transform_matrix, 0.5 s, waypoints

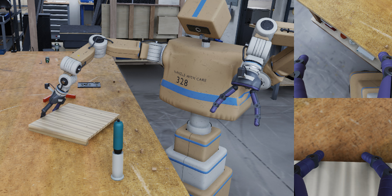R 470 -605 789, 13 -52 -84, -97 -24 0, 70, tips 0 -44 146, 0 43 147. L 427 319 1045, 53 0 -85, 0 -100 0, 126, tips 0 75 146, 0 -74 147. Base. Camera 1352 635 1440, -76 -55 -35, -60 80 5
right matrix: 0.199 -0.972 0.126 0.470 -0.821 -0.236 -0.521 -0.605 0.536 0.001 -0.844 0.789; gripper: 0.070; thumb: 0.000 -0.044 0.146; index: 0.000 0.043 0.147
left matrix: 0.848 -0.001 0.529 0.427 0.001 -1.000 -0.003 0.319 0.529 0.003 -0.848 1.045; gripper: 0.126; thumb: 0.000 0.075 0.146; index: 0.000 -0.074 0.147
base: 0.000 0.000 0.000

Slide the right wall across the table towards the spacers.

right matrix: 0.200 -0.972 0.124 0.464 -0.823 -0.236 -0.517 -0.579 0.532 0.001 -0.847 0.789; gripper: 0.071; thumb: 0.000 -0.043 0.145; index: 0.000 0.044 0.146
left matrix: 0.848 -0.001 0.529 0.427 0.001 -1.000 -0.004 0.319 0.529 0.004 -0.848 1.046
